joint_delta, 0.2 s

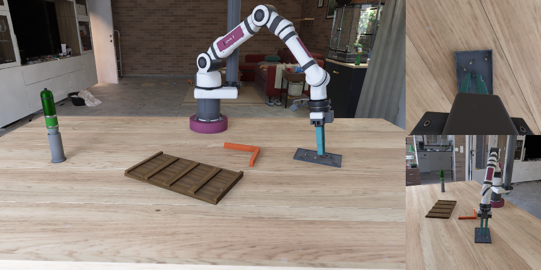R joints -50 50 88 -7 37 -18, 318 386 29, 10 15 -98, 84 -55 0, 12. Camera 1231 17 410, -94 -3 -34, -3 100 0

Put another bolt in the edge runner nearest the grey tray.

R500501500501498500510
